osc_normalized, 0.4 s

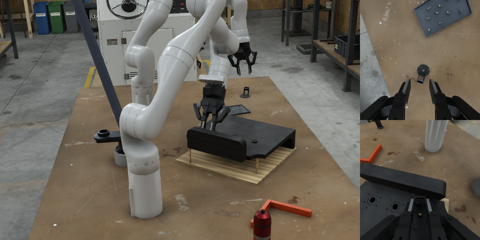R 281 -42 132, -27 -58 -77, -90 43 0, 22. L 522 567 135, 11 -6 -99, -97 23 -12, 39. Camera 100 -1606 814, 5 92 -38, 100 -7 -4

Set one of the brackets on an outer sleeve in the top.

[0.000, 0.000, 0.000, 0.000, 0.000, 0.000, 1.00, 0.053, 0.108, -0.142, 0.271, 0.050, -0.308, 0.10]
